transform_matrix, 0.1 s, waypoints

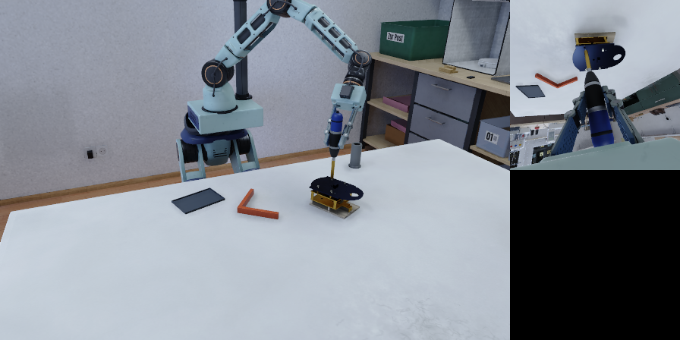R 572 213 208, 45 -54 -71, 76 65 -1, 34. Base. Camera 1581 -430 663, -85 32 -43, 35 93 -1
matrix: -0.464 0.762 0.452 0.572 0.540 0.647 -0.538 0.213 -0.702 -0.005 -0.712 0.208; gripper: 0.034
base: 0.000 0.000 0.000

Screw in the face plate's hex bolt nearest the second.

matrix: -0.463 0.763 0.452 0.573 0.533 0.647 -0.545 0.212 -0.708 -0.011 -0.706 0.209; gripper: 0.020
base: 0.000 0.000 0.001
